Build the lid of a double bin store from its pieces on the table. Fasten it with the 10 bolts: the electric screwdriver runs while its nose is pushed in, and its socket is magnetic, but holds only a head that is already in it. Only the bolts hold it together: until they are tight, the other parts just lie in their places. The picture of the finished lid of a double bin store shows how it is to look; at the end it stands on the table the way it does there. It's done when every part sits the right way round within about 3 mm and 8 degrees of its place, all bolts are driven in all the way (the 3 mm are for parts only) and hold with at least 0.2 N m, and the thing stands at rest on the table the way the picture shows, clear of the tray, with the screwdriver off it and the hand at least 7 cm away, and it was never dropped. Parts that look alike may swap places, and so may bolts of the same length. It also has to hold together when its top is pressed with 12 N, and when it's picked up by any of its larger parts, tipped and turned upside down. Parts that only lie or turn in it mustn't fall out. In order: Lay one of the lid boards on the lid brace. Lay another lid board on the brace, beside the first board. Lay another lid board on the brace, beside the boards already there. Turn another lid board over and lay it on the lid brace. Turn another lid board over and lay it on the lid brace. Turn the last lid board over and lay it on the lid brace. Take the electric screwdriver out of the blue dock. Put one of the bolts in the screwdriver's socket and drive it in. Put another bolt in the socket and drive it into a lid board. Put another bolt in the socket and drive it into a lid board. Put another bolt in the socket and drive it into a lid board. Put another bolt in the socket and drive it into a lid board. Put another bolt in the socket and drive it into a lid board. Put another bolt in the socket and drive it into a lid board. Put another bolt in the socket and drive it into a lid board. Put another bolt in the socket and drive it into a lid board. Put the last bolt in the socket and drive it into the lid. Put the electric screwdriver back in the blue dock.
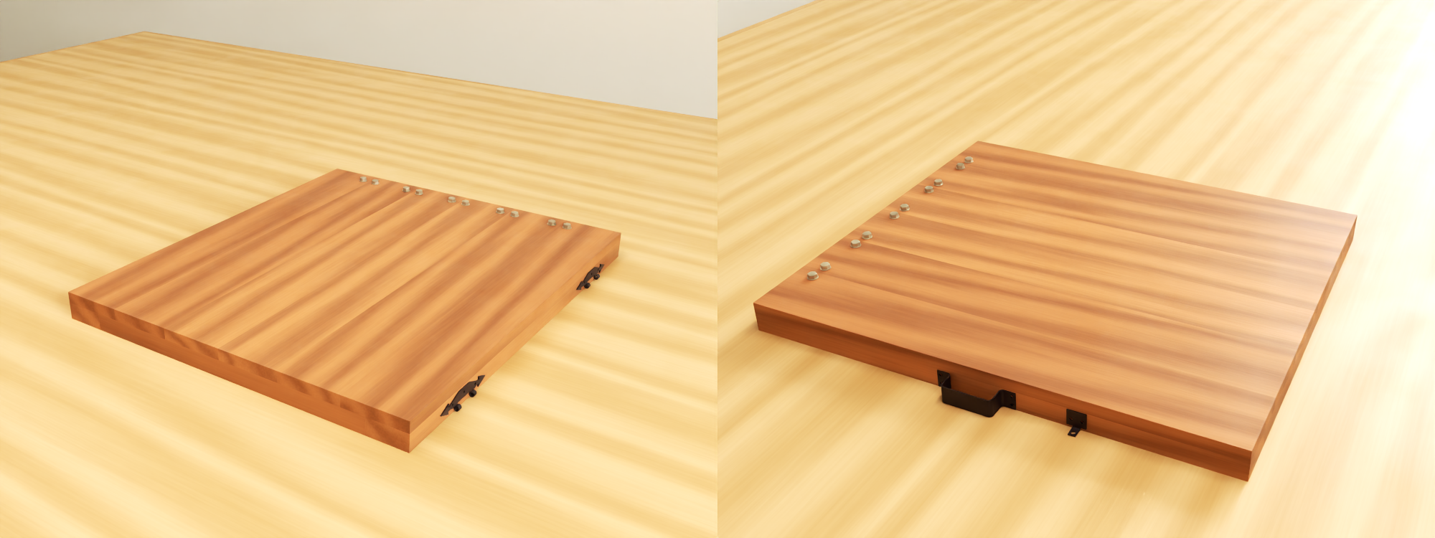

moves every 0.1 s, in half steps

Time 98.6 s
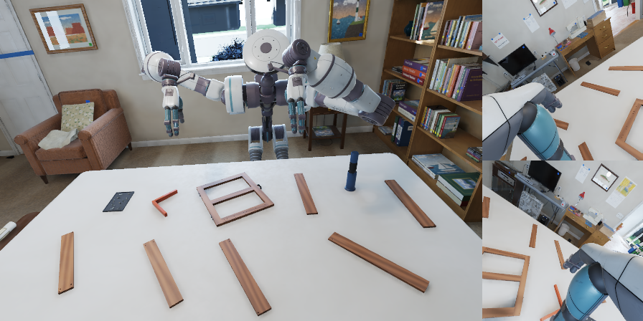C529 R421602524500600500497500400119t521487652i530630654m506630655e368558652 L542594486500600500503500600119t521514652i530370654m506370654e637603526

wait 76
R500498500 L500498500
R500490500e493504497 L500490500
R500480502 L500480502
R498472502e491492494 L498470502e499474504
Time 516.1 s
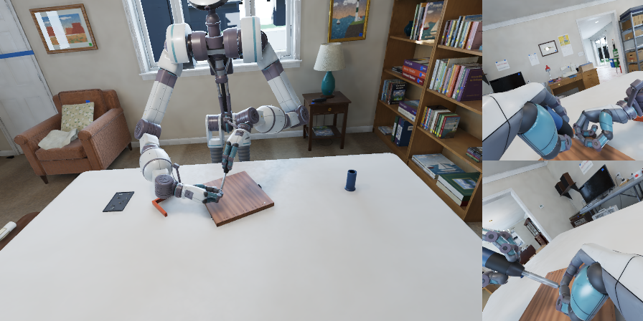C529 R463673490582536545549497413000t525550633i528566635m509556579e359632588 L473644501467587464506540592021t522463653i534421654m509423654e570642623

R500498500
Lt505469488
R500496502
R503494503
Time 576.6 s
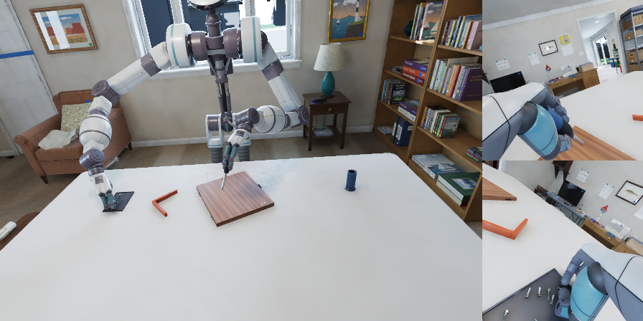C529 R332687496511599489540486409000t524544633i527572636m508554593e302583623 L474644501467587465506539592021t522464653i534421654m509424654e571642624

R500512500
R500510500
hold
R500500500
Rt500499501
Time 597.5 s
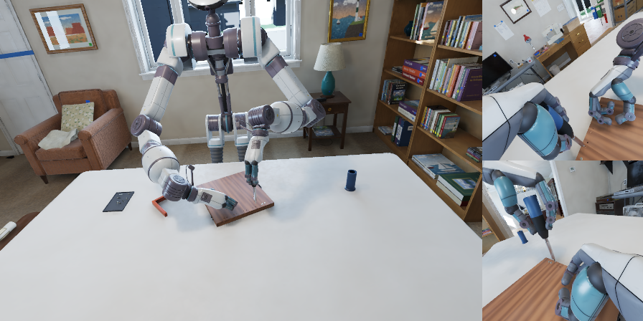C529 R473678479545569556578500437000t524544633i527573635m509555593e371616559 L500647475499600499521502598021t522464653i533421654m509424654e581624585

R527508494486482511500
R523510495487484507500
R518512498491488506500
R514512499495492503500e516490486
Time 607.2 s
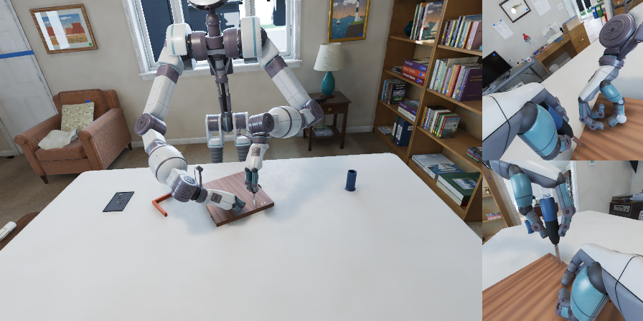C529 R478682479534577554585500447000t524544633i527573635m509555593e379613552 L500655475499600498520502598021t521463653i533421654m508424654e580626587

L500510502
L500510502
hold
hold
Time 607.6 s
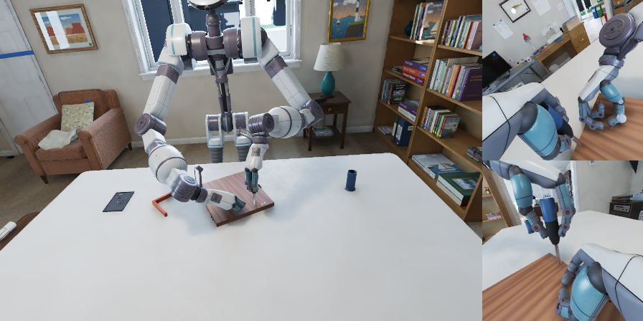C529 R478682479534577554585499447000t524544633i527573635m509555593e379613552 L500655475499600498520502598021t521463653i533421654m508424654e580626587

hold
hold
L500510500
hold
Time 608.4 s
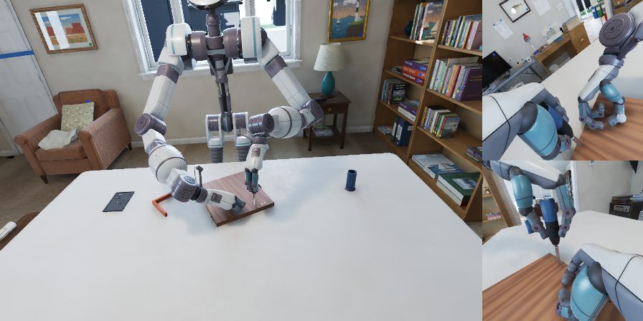C529 R478682478534577554585499447000t524544633i527573635m509555593e379613552 L500655475499600498520502598021t521463653i533421654m508424654e580626587

hold
L500512502
hold
hold
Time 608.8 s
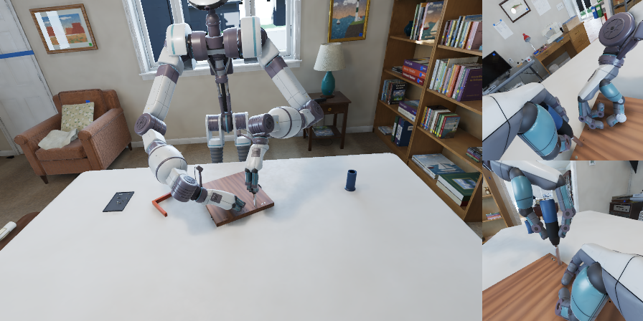C529 R478682478534577554585499447000t524544633i527573635m509555593e379613552 L500656475499600498520502598021t521463653i533421654m508424654e580626587

hold
L500510500
hold
hold
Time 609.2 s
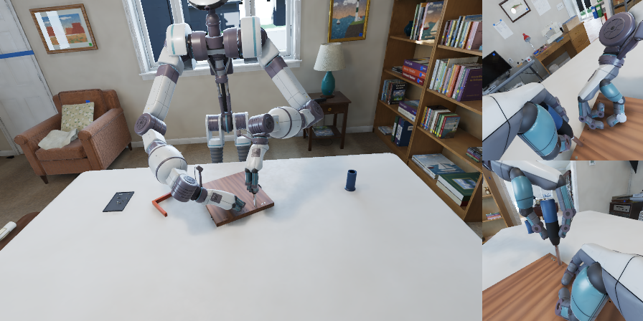C529 R478682478534577554585499447000t524544633i527573635m509555593e379613552 L500656475499600498520502598021t521463653i533421654m508424654e580626587

hold
L500510502
Lt503470489
Lm500511495
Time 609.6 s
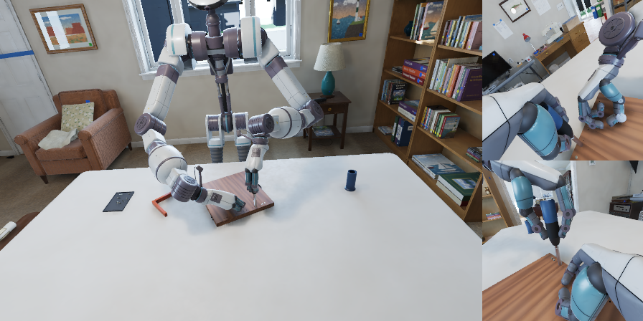C529 R478682478534577554585499447000t524544633i527573635m509555593e379613552 L500656475499600498520502598021t521463653i533421654m508424654e580626587

L500510500
L500512500
Lt497470489m500507497
Lt492470489m500504498
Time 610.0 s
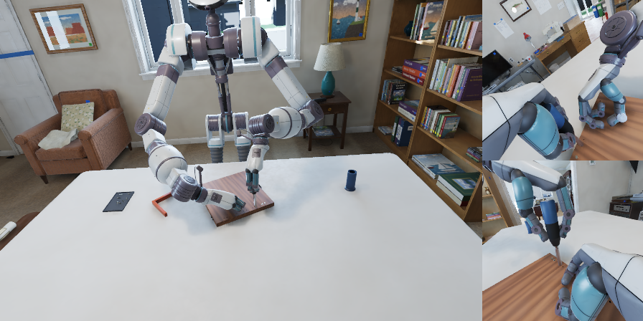C529 R478682479534577554585499447000t524544633i527573635m509555593e379613552 L500656475499600498520502598020t528464653i532419655m508427653e580626587

Lt494469489m500506497
Lt500471490m500510496
L500510502m500512495
hold
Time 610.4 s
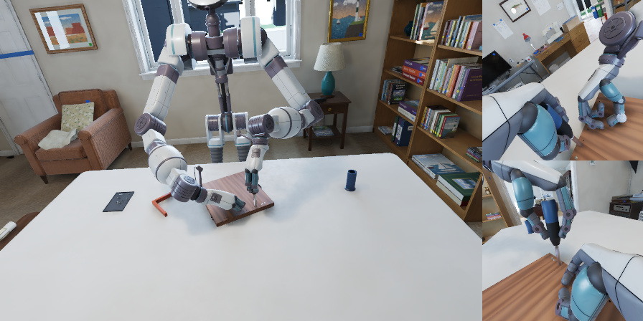C529 R478682478534577554585499447000t524544633i527573635m509555593e379613552 L500656475499600498520502598021t520463652i533420654m508423654e580626587

Li498520493
Lm500512496
R500504498 Lt504470490
R500508498 L500508500
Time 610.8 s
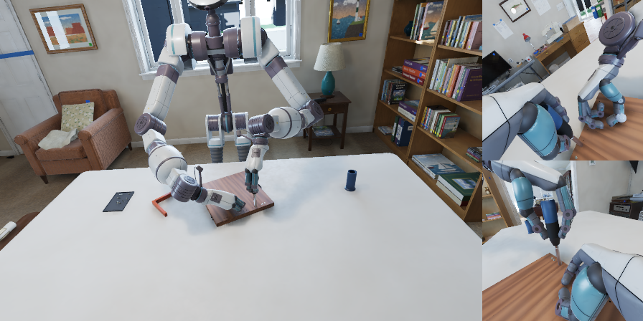C529 R478682478534577554585499447000t524544633i527573635m509555593e379613552 L500656475499600498520502598021t520463652i534421654m509423654e580626587

R500510500 L500506500
R500510500 L500504502
R500508498 L500502502
L500498502t505470490
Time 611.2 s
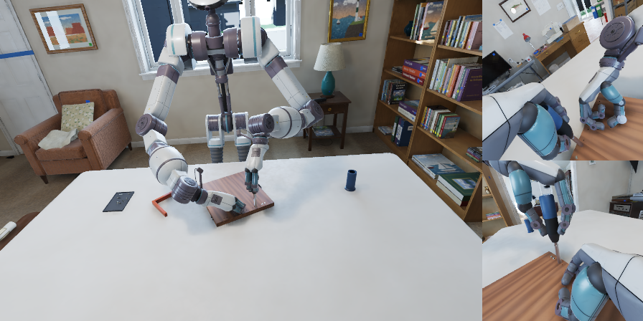C529 R478684478534576555585499447000t524544633i527573635m509555593e380614553 L500655475499600498520502598021t520463653i534421654m509423654e580626587

R500502500t500499501 L500494500
L500488500t505470489
L500480500
L500474500
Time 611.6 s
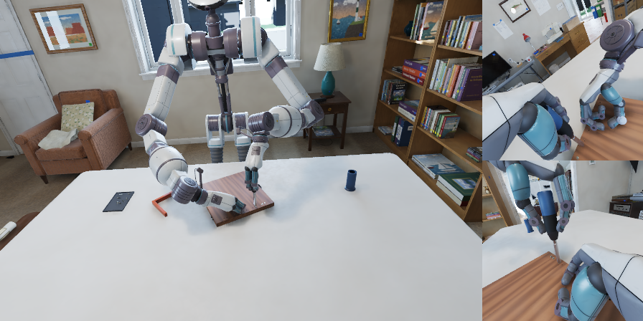C529 R478684478534577554585500447000t525544633i527573635m509555593e380614552 L500653475499600498520502598021t521463653i534421654m509423654e580625586

R500498502t499500500 L500478500
R500492502 L500484500
R500488500 L500492500
R500488500
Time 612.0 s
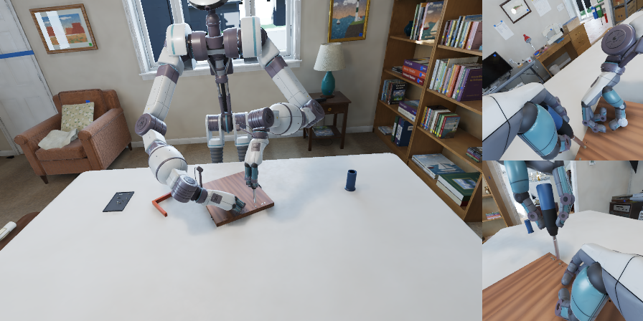C529 R478682478534577554585500447000t524544633i527573635m509555593e379614553 L500649475499600498520502598021t521463653i534421654m509423654e580625585

R502492500 Lt505470489
hold
R500500502 Li496520492
hold
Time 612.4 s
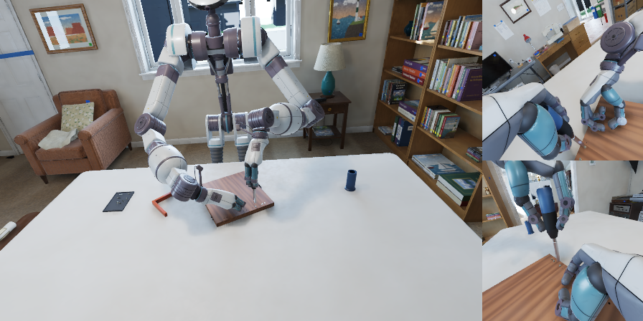C529 R478681478534577554585500447000t524544633i527573635m509555593e379613552 L500649475499600498520502598021t522463653i534421654m509424654e580625585

hold
Li497520493
hold
hold
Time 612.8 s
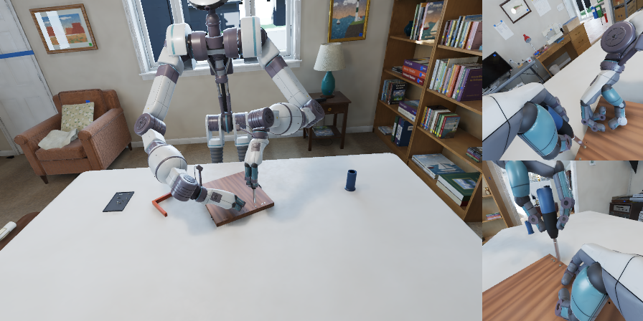C529 R478681478534577554585499447000t524544633i527573635m509555593e379613552 L500650475499600498520502598021t522464653i533421654m509424654e580625585

hold
hold
hold
hold
Lt503469489
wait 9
Lt502469489
hold
hold
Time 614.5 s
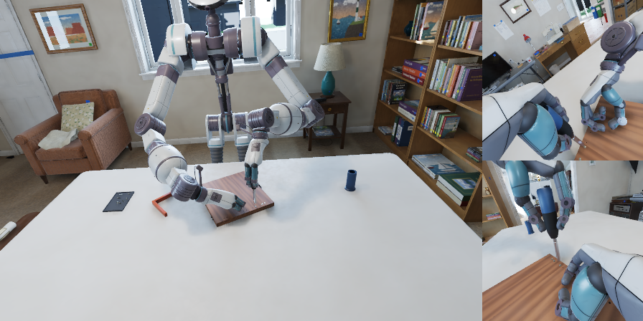C529 R478681478534577554585500447000t524544633i527573635m509555593e379613552 L500650475499600498520502598021t522464653i533421654m509424654e580625585

hold
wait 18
Re510512508
Re520526516
Re525530521 L500498502
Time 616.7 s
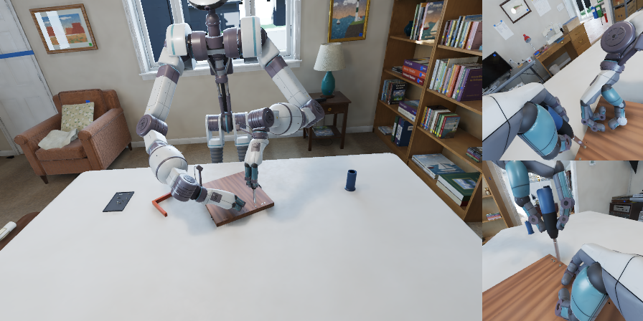C529 R478681478534576554585499447000t524544633i527573635m509555593e381616554 L500650475499600498520502598021t522464653i533421654m509424654e580625585

Re525530521
Re528528519
Re528528519
hold
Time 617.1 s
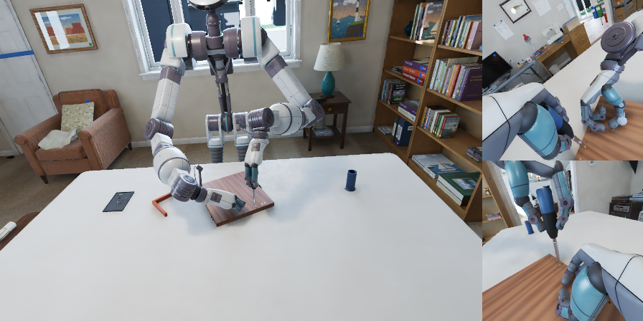C529 R478681478535576555585499447000t524544633i527573635m509555593e386622559 L500650475499600498520502598021t522464653i533421654m509424654e580625585

hold
hold
hold
hold
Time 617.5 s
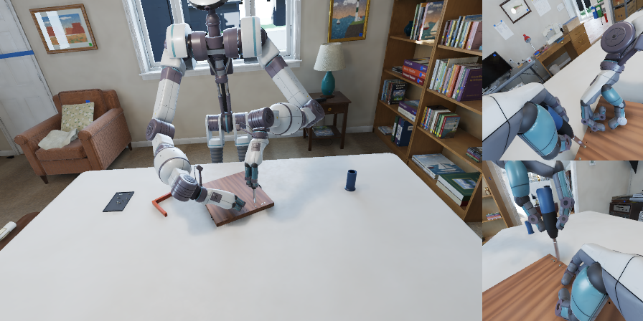C529 R478681478534577554585500447000t524544633i527573635m509555593e387623559 L500650475499600498520502598021t522464653i533421654m509424654e580625585

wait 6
R500500500
hold
hold
hold
R500498500 L498496500
R498490500i500499500 L495492503498500500500
R496478501 L490488510497500503500
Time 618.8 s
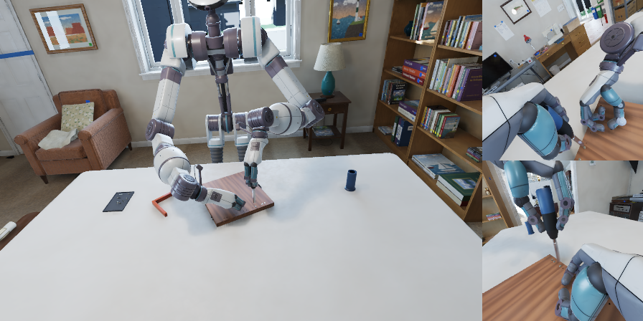C529 R478679478534577554585500447000t524544633i527573635m509555593e386623559 L499649475498600497520503598021t521463653i533421654m509424654e580625585

R492462502498502502500 L482484520493500508500
R488446502497504505500 L474482532490498512500
R480428504495506505500 L464480544485496515500
R471416506495506505500 L456484554479494519500
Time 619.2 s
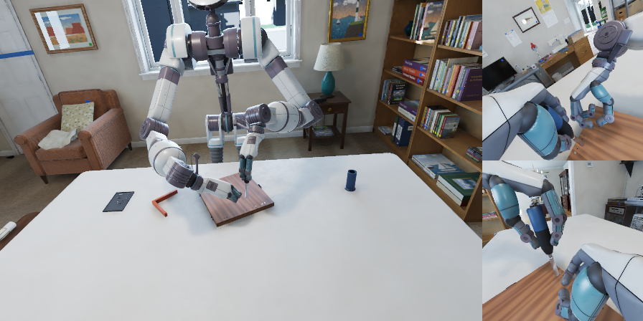C529 R475667479533579551583501444000t524544633i527572635m509555593e379621560 L492645483489599488518514597021t521464653i533421654m509424654e580628592

R463412508495506505500 L452490561478494523500
R455414510495508505500 L450494564476494523500
R445418512493508508500 L449498560478494523500
R435424514495506507500 L450502554482496520500
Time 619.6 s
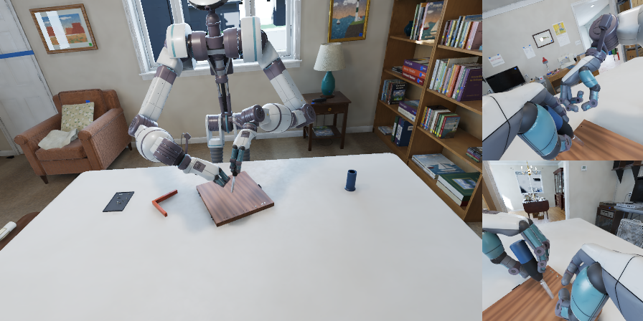C529 R464648481532584544579502439000t524544633i527572635m509555593e365618563 L481644495473592471509532594021t521464653i533421654m509424654e576637612

R429430513495506507500 L458502544485498515500
R423440514495508507500 L468502531490498510500e478518550
R417446515495508507500 L477500519493498506500m500511495
R413452516495506507500 L488500509
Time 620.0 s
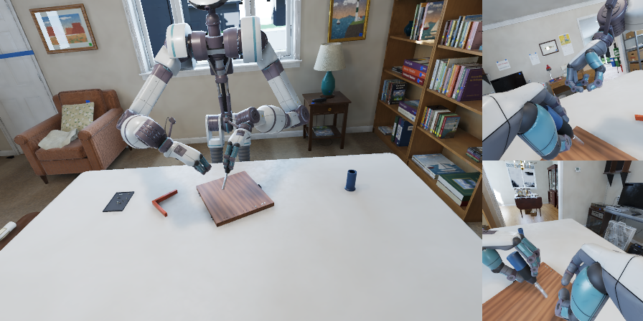C529 R446635483529587539575504434000t524544633i527572635m509555593e350612569 L474644501468588464506539592021t521464653i533421654m509424654e571642623

R412462517495506507500 L495502505
R409464515495508507500 Lt504469489
R407468516495508507500
R405474516493506508500
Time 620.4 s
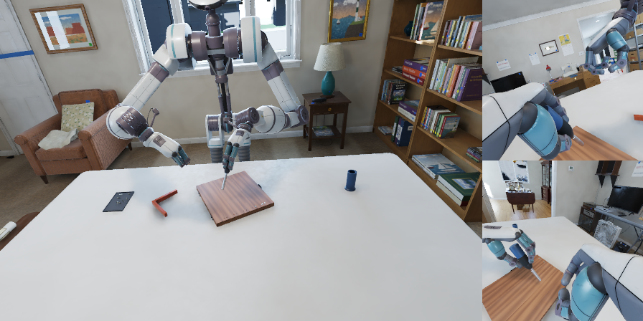C529 R426628487527591533571504430000t524544633i527572635m509555593e335606577 L474644501468588464506539592021t522464653i533421654m509424654e570642624

R403482516493506508500
R402488519495508507500
R400490519495508507500
R400494519495506507500e442460555
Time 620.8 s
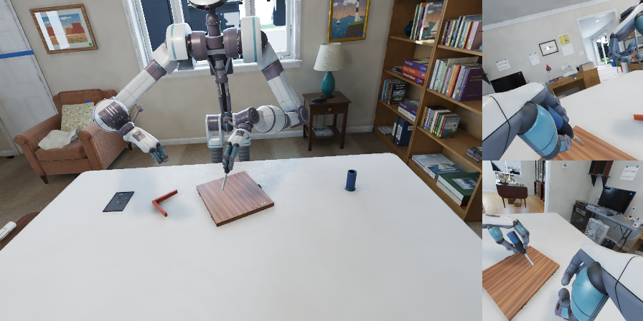C529 R404626490524593527567504426000t524544633i527572635m509555593e322599589 L474644501468588464506539592021t522464653i533421654m509424654e570642624

R402498519495506507500
R401504517493508508500
R404512518493508508500
R404516518494508509500
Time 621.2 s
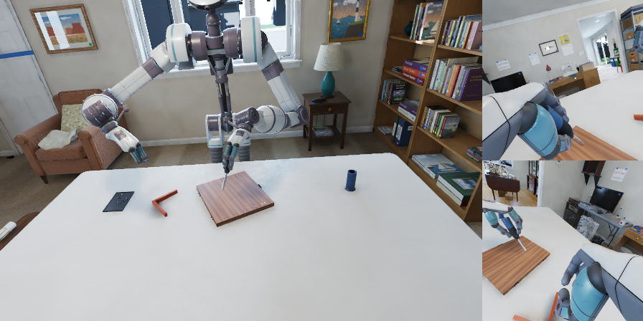C529 R383627494520596521562504422000t524544633i527572635m509555593e311591602 L474644501468588464506539592021t522464653i533421654m509424654e570642624

R403520516494508509500
R405526516493508508500
R407532516493508508500
R410538517493508508500
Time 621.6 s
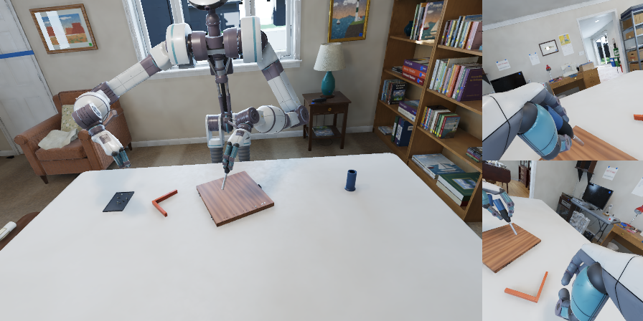C529 R362633497515598515557504418000t524544633i527572635m509555593e304583615 L474644501468588465506539592021t522464653i533421654m509424654e570642624

R411542515493508508500
R415550514494508509500
R419556513494508509500
R425564514493508508500
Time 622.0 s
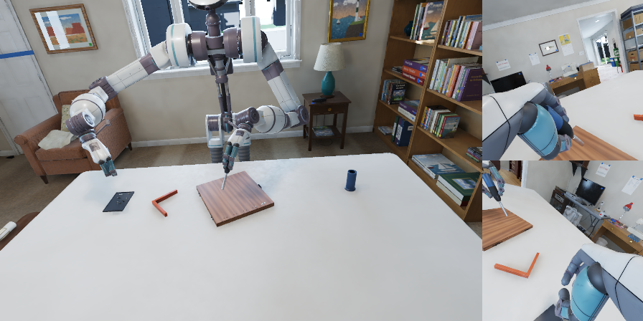C529 R344645500510599510552503414000t524544633i527572635m509555593e300578624 L474644501468588464506539592021t522464653i533421654m509424654e570642624

R432570514493508508500e493490526
R439576513494508509500
R449582511494508509500
R461584508493508508500
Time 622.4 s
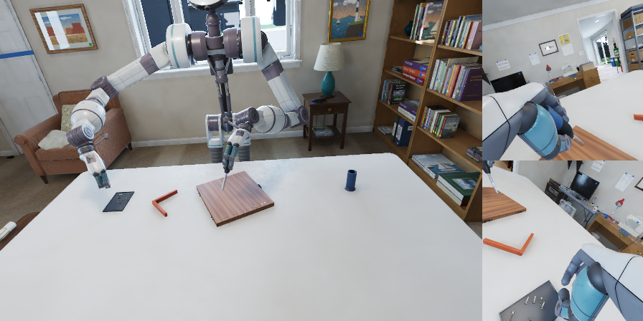C529 R331662502505600505546502411000t524544633i527572635m509555593e299578629 L474644501468588464506539592021t522464653i533421654m509424654e570642624

R469584507493506508500
R477580507493506508500
R485568505495506507500
R493552504497504505500
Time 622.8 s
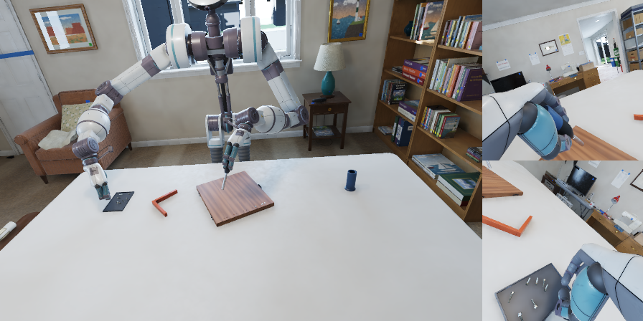C529 R326678503501600501542501409000t524544633i527572635m509555593e302585631 L474644501468588464506539592021t522464653i533421654m509424654e570642624

R496534501 L500498500
R498520500498500502500
hold
hold
hold
